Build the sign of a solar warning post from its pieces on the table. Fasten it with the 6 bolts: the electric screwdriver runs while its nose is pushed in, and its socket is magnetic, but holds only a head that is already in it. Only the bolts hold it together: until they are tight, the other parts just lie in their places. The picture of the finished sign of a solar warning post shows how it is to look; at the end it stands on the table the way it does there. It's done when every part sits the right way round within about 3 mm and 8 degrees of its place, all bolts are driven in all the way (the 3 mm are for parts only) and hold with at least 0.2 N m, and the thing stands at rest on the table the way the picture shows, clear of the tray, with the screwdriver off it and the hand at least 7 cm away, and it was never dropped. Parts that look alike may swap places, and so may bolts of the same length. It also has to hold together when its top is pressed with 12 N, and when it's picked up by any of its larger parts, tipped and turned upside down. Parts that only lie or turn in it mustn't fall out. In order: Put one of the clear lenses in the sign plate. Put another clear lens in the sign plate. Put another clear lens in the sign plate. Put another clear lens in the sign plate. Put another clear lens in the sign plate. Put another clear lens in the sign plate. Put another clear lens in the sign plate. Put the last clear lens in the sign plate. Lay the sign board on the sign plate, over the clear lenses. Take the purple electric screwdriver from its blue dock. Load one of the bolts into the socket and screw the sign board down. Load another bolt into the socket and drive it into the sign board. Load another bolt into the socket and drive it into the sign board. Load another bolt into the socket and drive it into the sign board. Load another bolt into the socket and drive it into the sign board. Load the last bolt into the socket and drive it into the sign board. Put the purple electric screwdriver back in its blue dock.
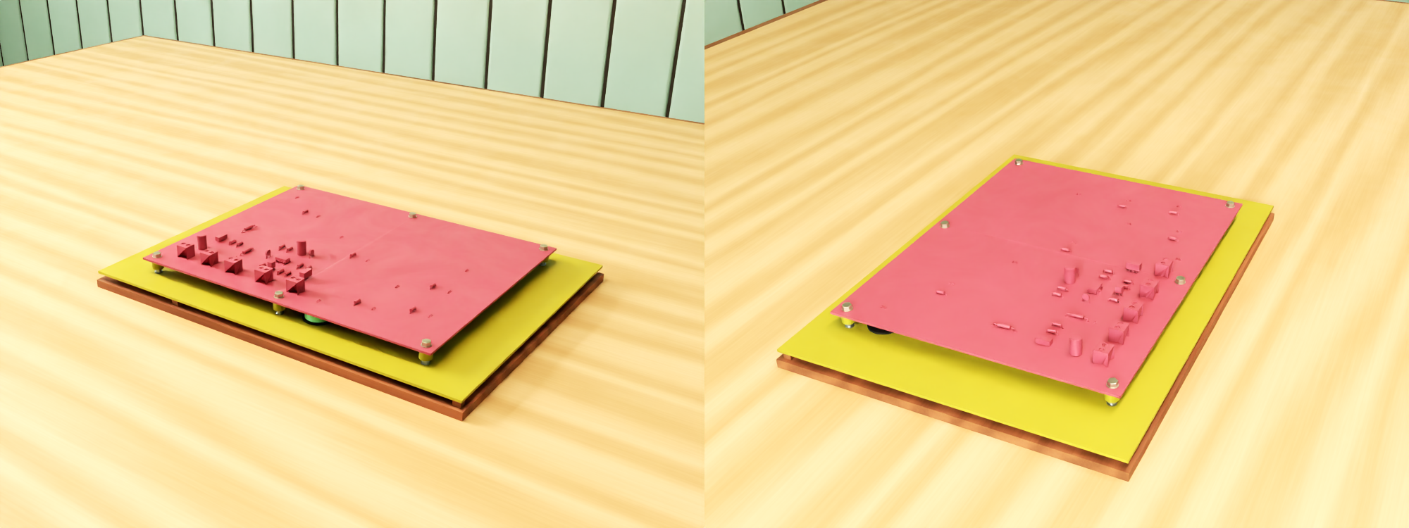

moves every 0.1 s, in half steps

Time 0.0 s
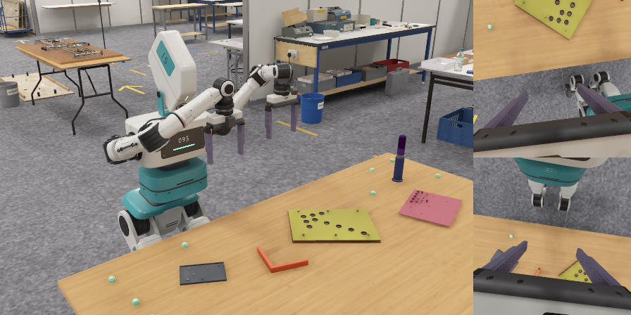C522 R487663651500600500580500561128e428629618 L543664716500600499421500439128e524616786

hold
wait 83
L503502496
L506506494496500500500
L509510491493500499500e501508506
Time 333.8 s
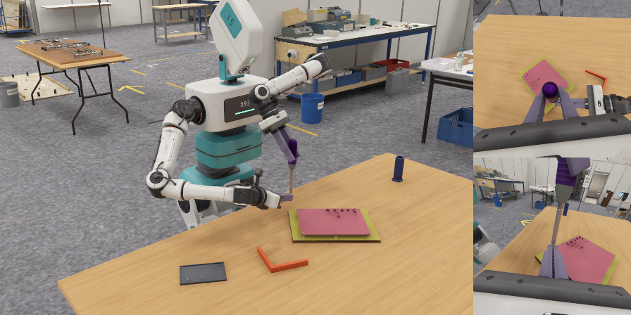C522 R547701644567536565569500428002e429673621 L550662643544582464437500423032e578590707

L492498493501596502500
L490498494501598502500
L488498495500594500500e583540583
L487500498500590500500
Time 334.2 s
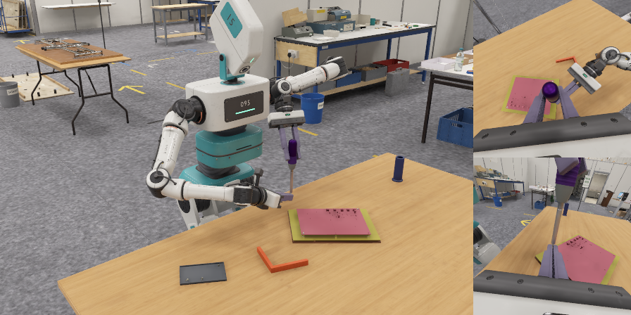C522 R547701644567536564569500428002e429673621 L548662641508582444401500486032e598597724

L491498500500562500500
L496496500500524500500
hold
L499498498500500500500
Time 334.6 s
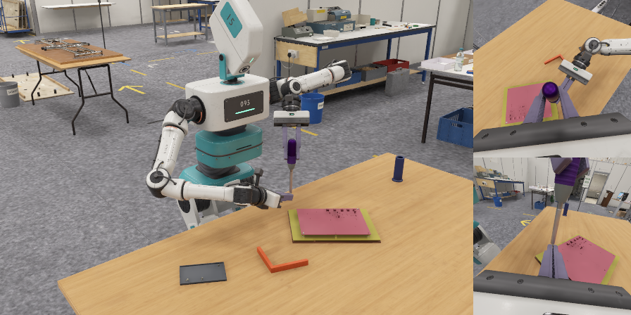C522 R547701644567536564569500428002e429673621 L546661641497582443400500505032e604601731

hold
hold
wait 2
L500500500
L502502499
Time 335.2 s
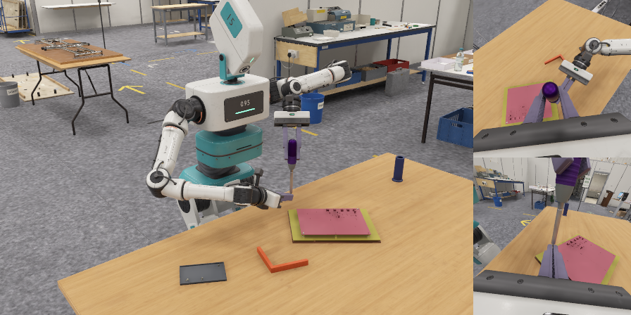C522 R547701645567536564569500428002e429673621 L547662641497582443400500505032e604602731

L501502502
L502500504
L498500505
hold
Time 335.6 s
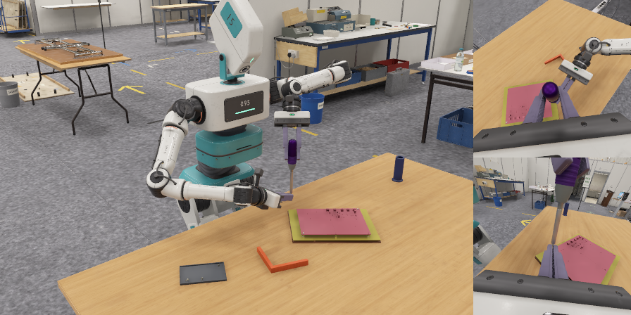C522 R547701645567536565569500428002e429673621 L547662642497582443400500505032e604602731

L496500502
L495500498
L496500497
L498500496501510502500
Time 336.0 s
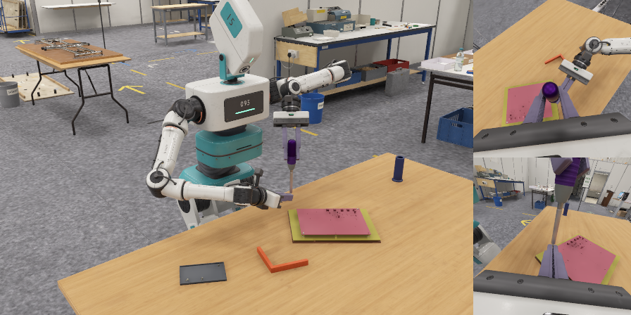C522 R547701644567536564569500428002e429673621 L546662641498583444400501506032e603601730

L497500499499536503500
L496500505499554503500
L496500505499556503500
L495502503498544501500
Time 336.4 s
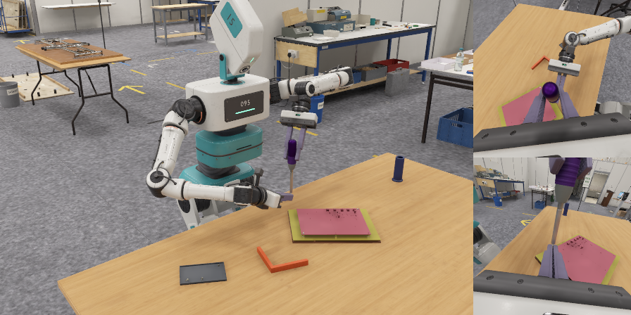C522 R547701645567537564569500428002e429673621 L546662642476582449409500542032e608609735

L496500500500514500500
L500500500500480500500e492480498
L504498498500450500500
L508498498500428500500
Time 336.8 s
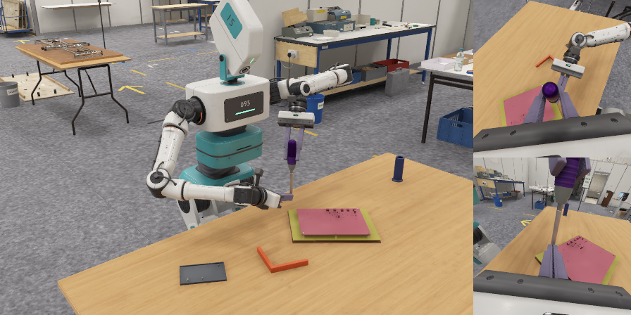C522 R547701645567536565569500428001e429673621 L546662642489582444402501521032e607606735

L509498500501418502500
L510500502501412502500
L511500503501408502500
L511498503501404502500e413452418
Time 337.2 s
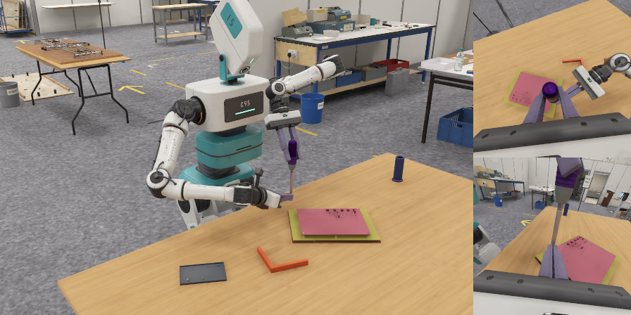C522 R547701645567536565569500428001e429673621 L549662642527582450411501454032e594594720

L507498505500422500500
L502498504498456501500
R500500500500500500500 L500500500499510503500
L494498497499568503500
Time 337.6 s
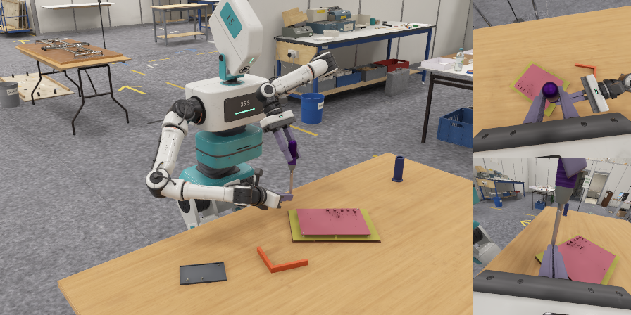C522 R547701644567536565569500428002e429673621 L549662642533582454418501442032e585590713

R501500502 L489498497499596503500
L487498498501596502500
L487498498501580502500
L493496499500544500500
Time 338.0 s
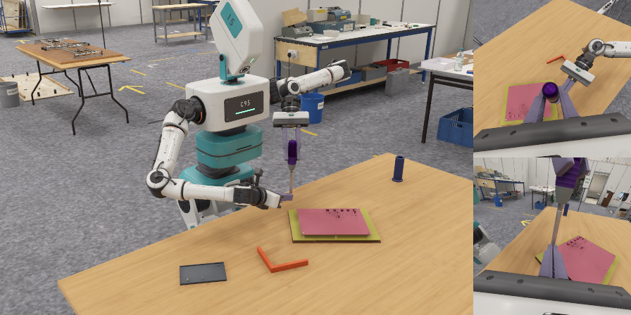C522 R547701645567536565569500428001e429673621 L547662641498582443400500503032e603601730

L496494502
hold
hold
hold
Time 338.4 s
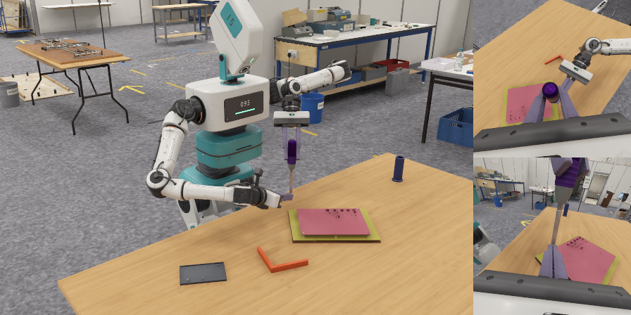C522 R547701645567536565569500428001e429673621 L547662641497582443400500505032e604601731

hold
hold
hold
R500502500498500501514 L498500501
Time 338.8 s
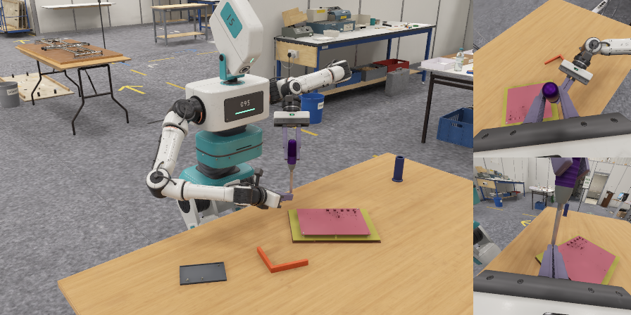C522 R547701645567536565569500428002e429673621 L547662641497582443400500505032e604601731

R500502500498500501508
R500502500500500500500
hold
hold
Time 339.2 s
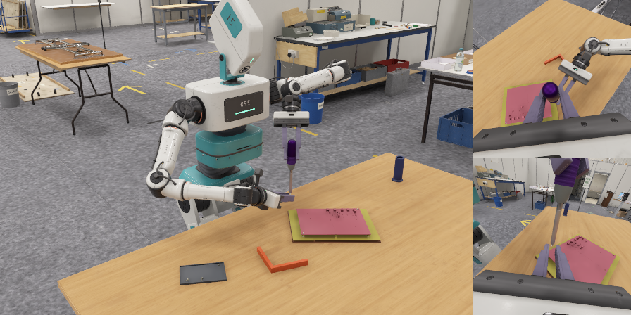C522 R547701644567536565569500428010e429673621 L546662641497582443400500505032e604602731

hold
hold
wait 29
L500492500
R499498498 L501486502
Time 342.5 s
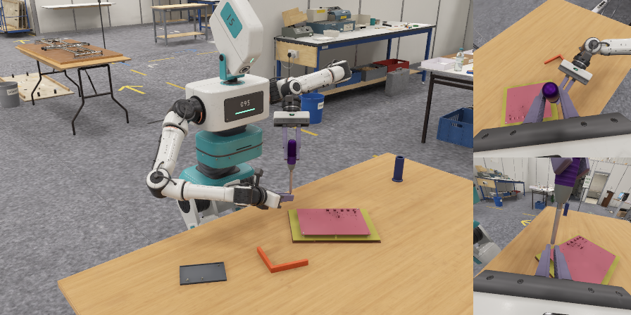C522 R547701644567536565569500428009e429673621 L547661641497582443400500505032e604601731

R487496489 L501480502e497484506
R472492474498500501500 L502476499
R454498452488498504500 L505488504500496500500
R442504434479496507500 L510508510500490500500
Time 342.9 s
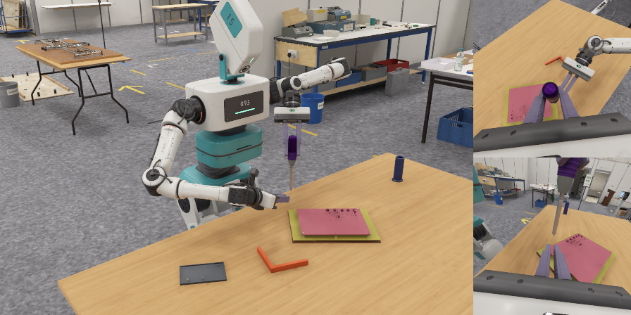C522 R541700639566540564570498428009e425670620 L547658642498582443400500504032e603599732

R435510426471494509500 L516524517500482500500
R433516427467492511500 L519534524502476499500
R434518424464492513500 L524538528502472499500
R436518423464492513500 L527542529502470499500
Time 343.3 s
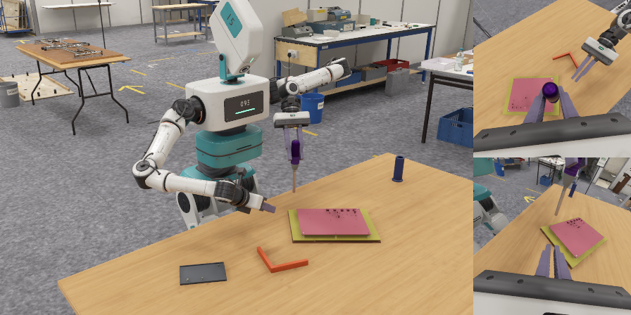C522 R526703622559559554574487434009e418661618 L551665647508583444401500486032e604600732

R434518424465490514500 L528542531500468500500
R433518425466488516500 L525542530500470500500
R435518426466488516500 L520548525500474500500
R435518426466488516500 L515552519500480500500e497516481
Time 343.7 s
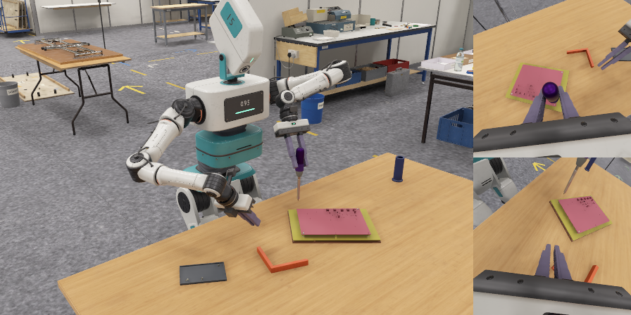C522 R511707605548578540581479445009e415655616 L557675653520582447407500464032e604603730

R434516424467486518500 L508546511500488500500
R433514425468486517500 L504536507
R433514422469484519500 L502520504
R434514420467484520500 L498504501
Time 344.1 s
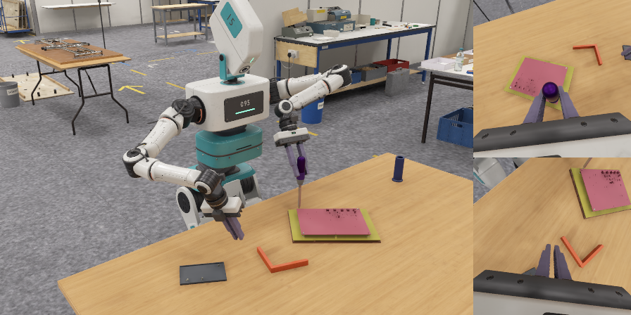C522 R496711587533591524589478460009e413650615 L558684654523582448409500459032e604606727

R436512419468484521500
R434510420471484522500
R436510419471484522500
R434510420471484522500
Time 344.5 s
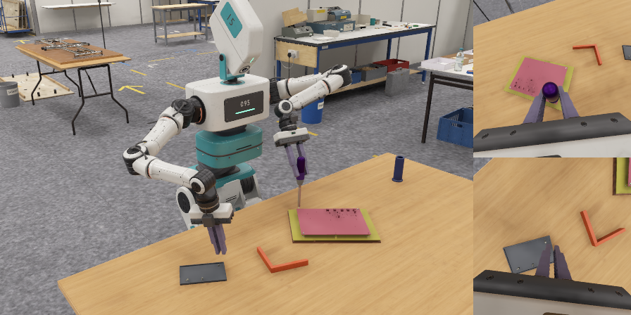C522 R482713569515599505596486476009e414648614 L558684654523582448409500459032e604606727

R438510422474484523500
R442510429476486522500
R458516448482490517500
R474520469490494510500
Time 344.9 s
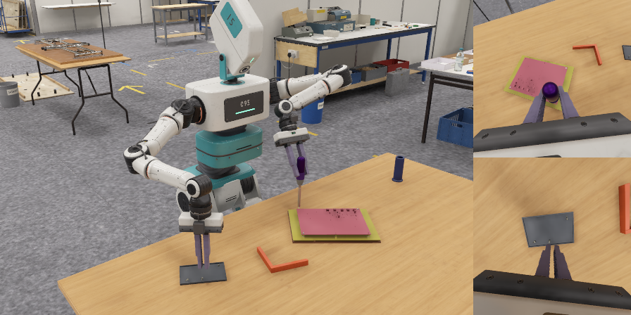C522 R469716554500599489599498488009e414647614 L558684654523582448409500460032e604606727

R489514488494496506500
hold
R500500500
hold
hold
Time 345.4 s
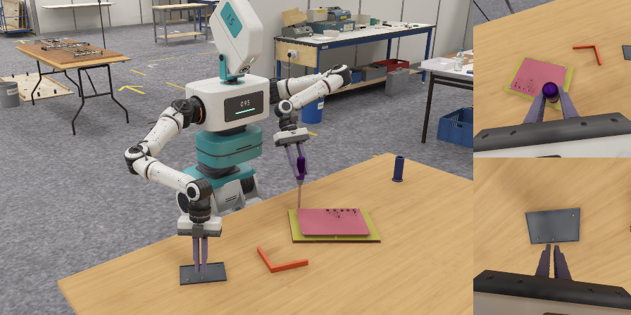C522 R468718552498599486599500490009e415647614 L558684654523582448409500460032e604606727

hold
hold
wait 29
R500502500499500498505
R501506502496502500500 L499502498
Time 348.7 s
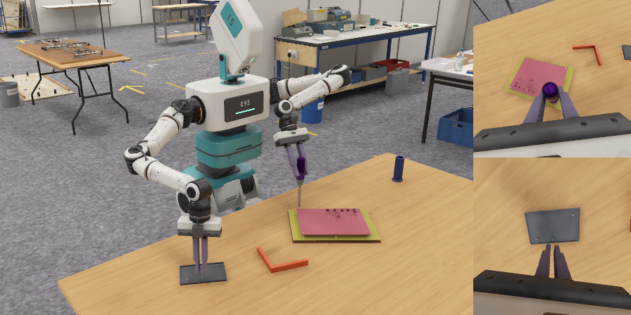C522 R468718552499599486599500490009e414647614 L558684654523582448409500460032e604606727

R500512504489502501500 L500504496
R500518504483502502500
R500520504480502501505 L498500501
R500522504480502501497 L498500501
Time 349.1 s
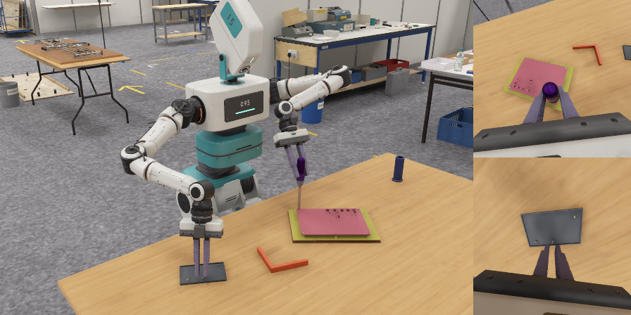C522 R468722553497596473599500488014e411648616 L558684654523582448409500460032e604607727

R499522503483502502500 L498502501
R499522503489500501500
R499520503496500500507 L500500500
R498512501 L500500500
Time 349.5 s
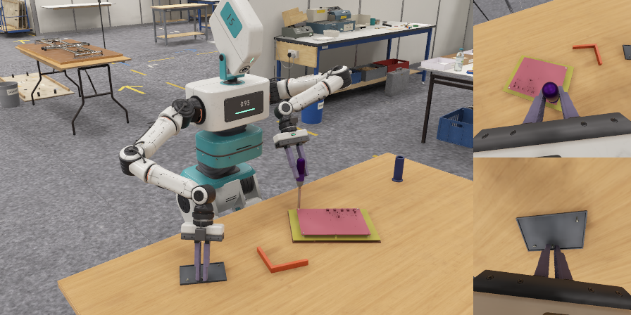C522 R468726554496594466599500487011e409649617 L558685654523582448409500460032e604607726

R500504500 L500502500
hold
L498504501
R500502500500500500489
hold
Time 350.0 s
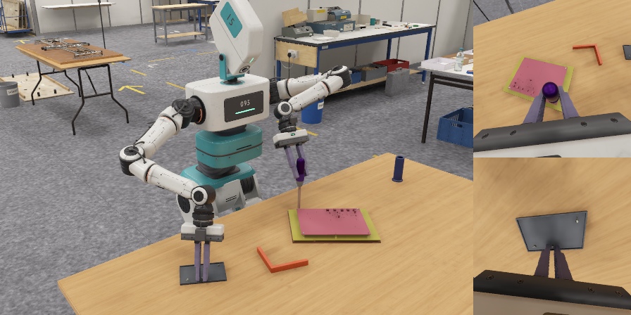C522 R468726554496594466599500487011e409649617 L558685654524582448409501459032e604607726

L500504500
hold
hold
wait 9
R498500505
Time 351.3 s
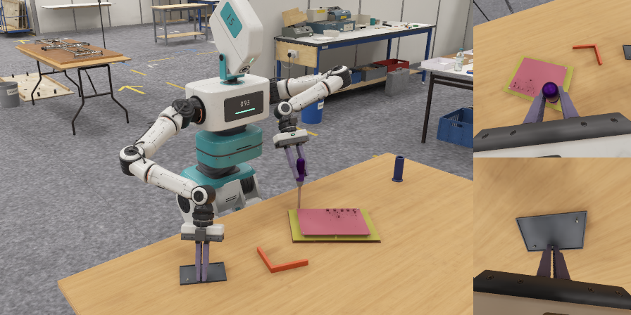C522 R468726554496594466599500487006e409649617 L558685654523582448409500460032e604607726

R498496517 L500500500
R497496524 L501498502
R498500522
R499502514 L499498503
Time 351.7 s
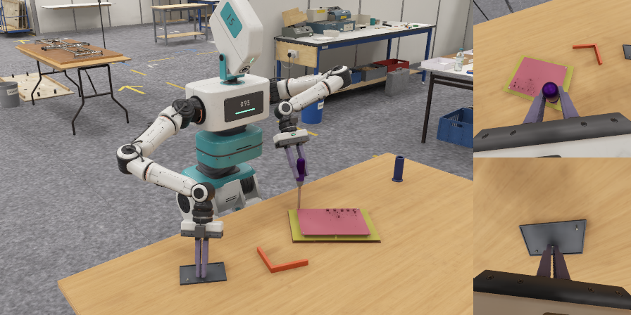C522 R467726559496594466599500487006e406648618 L558685654523582448409500460032e604607726

hold
R500500500500500500514 L498498501
R500500500500500500505 L497500499
L498500496
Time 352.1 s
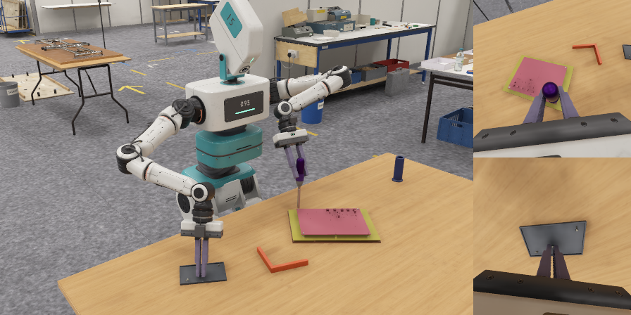C522 R467726559496594466599500487006e406648618 L558685654523582448409500460032e604607726

hold
L501500497
L504498498
R502500499502500499500 L504498500
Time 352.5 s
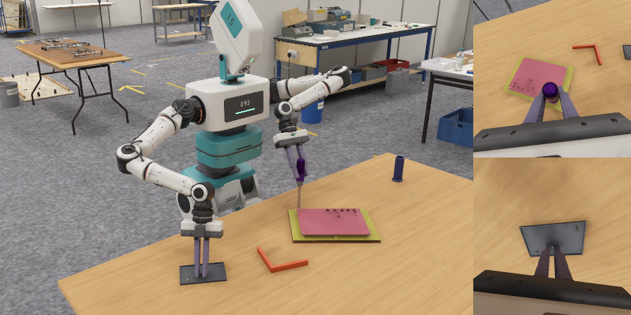C522 R467726559496594467599500487011e406648618 L558685653523582448409500460032e604607726

R501500497506500499500 L504498503
R501498497508500498500 L500498504
R501498497509500500500 L500500504
R499500498511500499500 L497500504
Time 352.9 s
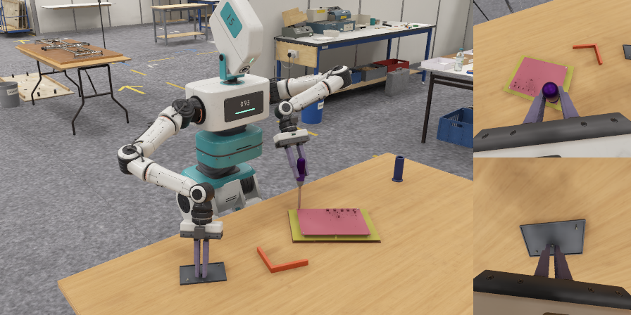C522 R467726558497596473599500487011e407649618 L558685654523582448409500460032e604607727

R499502498511500499500
R499502498511500499500 L496500500
R501502497511500499500 L496500497
R499502498511500499500 L496500497
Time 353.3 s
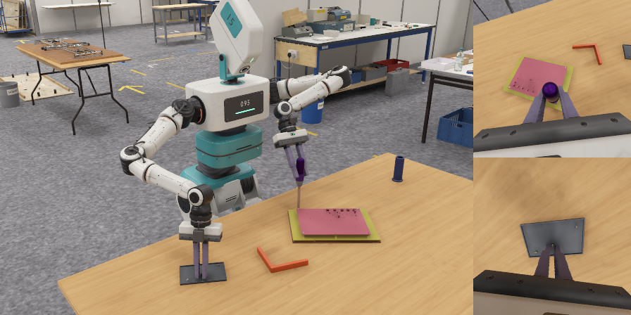C522 R467727558498598481599500487011e409649617 L558685654523582448409500459032e604607726

R499502498511500499500 L500500496
R501502497509500500500 L502500495
R501504497506500499500 L504500495498500501500
R499504498506500499500 L505500502
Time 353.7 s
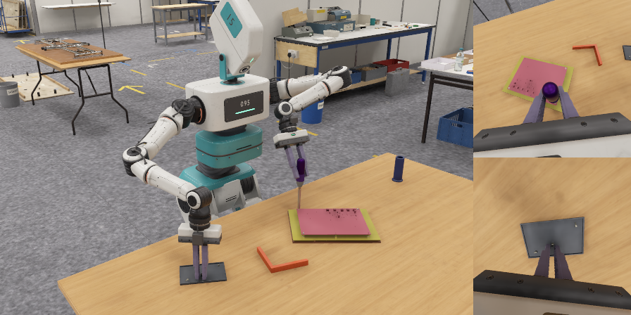C522 R467727558499599488599500487011e412650616 L558685653523582448409500459032e604607726

L505500504
R499504498500500500489 L502502504
L499504503
L496504502
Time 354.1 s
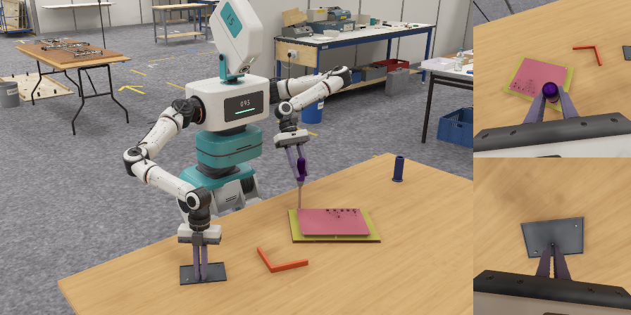C522 R467727558499599489599500488002e413650615 L558685654523582447409500459032e604607727

hold
hold
hold
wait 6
R498490501 L498502501
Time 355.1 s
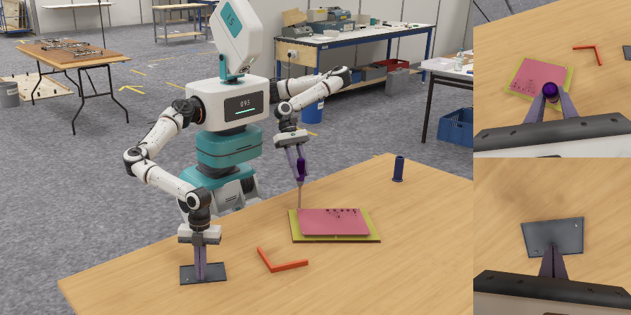C522 R467727558499599489599500488002e413650615 L558685654524581447409500459032e604607727

R499470503 L499498498
R516456517506504494500 L499494498
R537454539516510487500 L501490497
R553464556522514481500 L501490497
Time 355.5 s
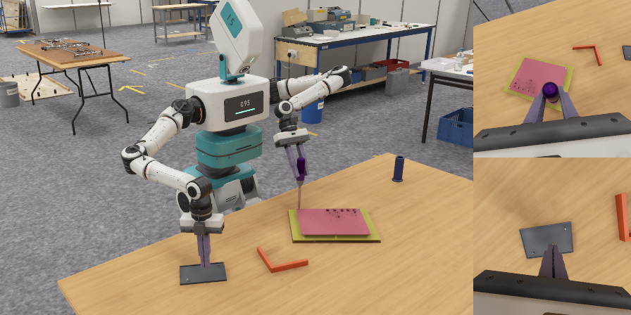C522 R473718563505600496598494482002e412648615 L558684654523582448409500460032e604607727

R560474565524516478500
R563480571526516477500
R563482571529516478500e498500501
R563482571529516478500
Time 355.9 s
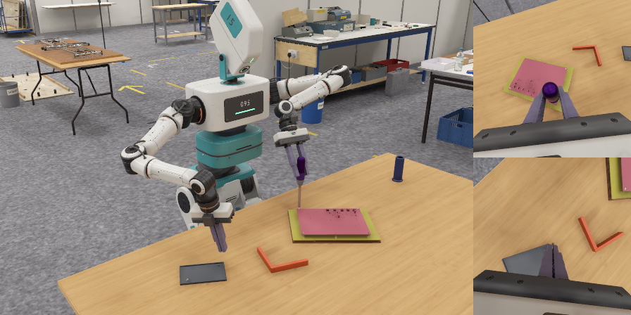C522 R487713579522596514593483468002e411648615 L558684653523582448409500459032e604607727

R562482569530516479500
R562480569530516479500
R565478570531514481500
R566478571532514483500
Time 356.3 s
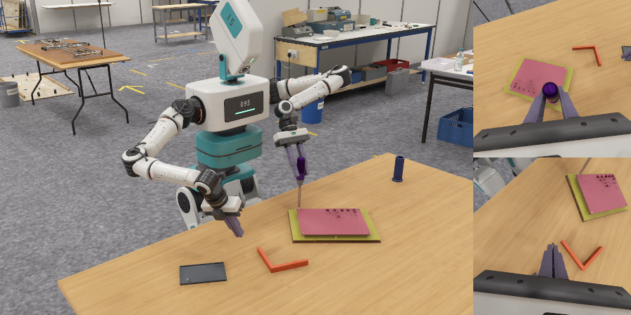C522 R501709595538587532586479452002e412650616 L558683653523582448409500460032e604607727

R566478571532514483500
R563476571533512482500
R560474570533512482500
R561474572533512485500
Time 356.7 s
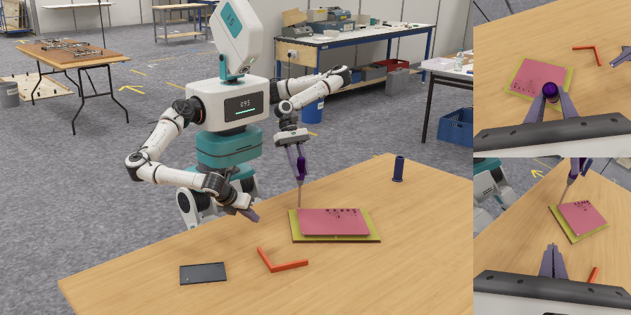C522 R515703611552571547578483439002e414655616 L558683653523582448409500460032e604607727

R561476572534510487500
R560476570535508486500
R559476568536508487500
R557478565535508488500
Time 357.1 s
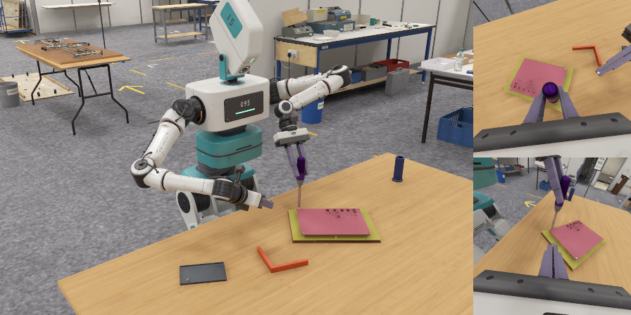C522 R529698626562551560572494431002e418661617 L558683653523582448409500459032e604607727

R555480561532508487500e518530508
R546488552525506491500
R532500538513504495500
R517506523
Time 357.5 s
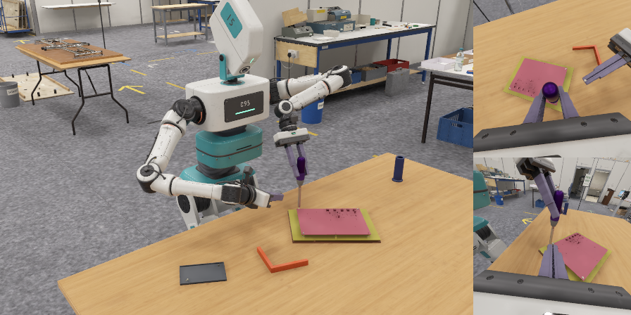C522 R537697636567538564569500428002e422667619 L558684653523582448409500460032e604607727

R506502508
hold
hold
hold
hold
